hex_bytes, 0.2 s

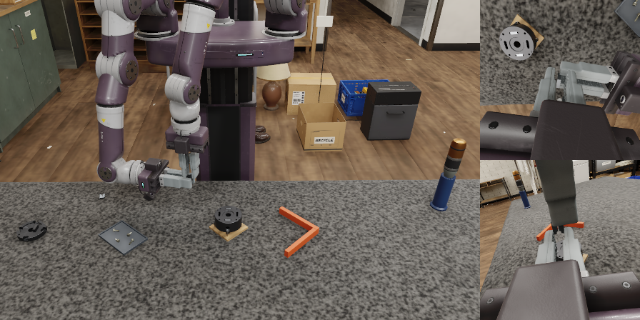R -137 604 873, 97 0 -25, -25 1 -97, 13. L -128 566 860, 1 100 0, -97 1 25, 15. Base. Camera 748, 0 53 85, 100 0 0

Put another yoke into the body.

800800800800800800FF87C7804826800800800D73800800800
